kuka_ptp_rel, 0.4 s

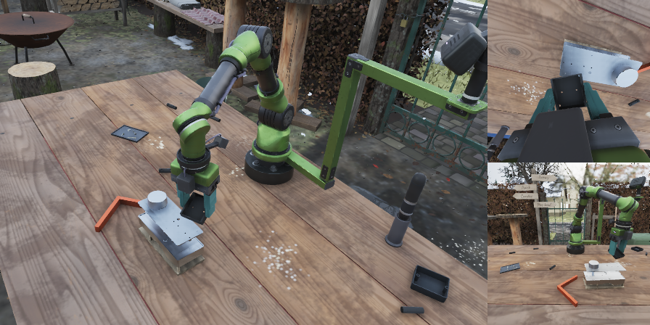R joints -17 28 12 84 -31 88 -23, 403 189 169, -9 -4 -100, 44 -90 -1, 57. Camera 760 763 756, -53 -63 -56, -79 60 7

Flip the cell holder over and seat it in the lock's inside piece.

PTP_REL {A1 0.42, A2 -4.85, A3 -2.05, A4 9.08, A5 6.27, A6 -19.45, A7 16.73}
GRIP(47.3)
